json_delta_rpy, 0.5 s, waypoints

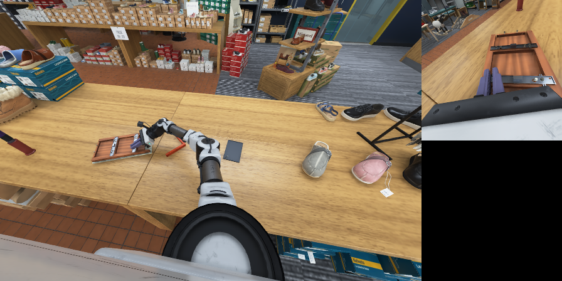R 664 528 54, -48 78 -41, 83 55 6, 6. Base. Head 9 50. Camera 246 12 691, 64 10 -77, 16 -99 0

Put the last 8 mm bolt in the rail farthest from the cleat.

{"arm": {"position": {"x": -0.4, "y": 0.5, "z": -3.1}, "rotation": {"roll": 0.0, "pitch": -0.1, "yaw": -0.1}, "grip": 0.00}, "base": {"forward": 0.0, "left": 0.2, "turn_left": 0.0}}
